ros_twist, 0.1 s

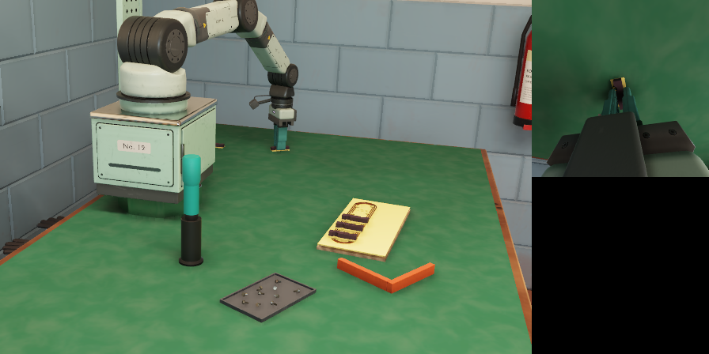R 164 577 16, 0 0 -100, 57 -82 0, 13. Camera 577 -1385 552, -21 93 -31, 97 24 4

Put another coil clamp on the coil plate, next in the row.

twist: {linear: {x: 0.000, y: 0.001, z: 0.021}, angular: {x: 0.00, y: 0.00, z: 0.00}}
gripper: {position: 0.009}
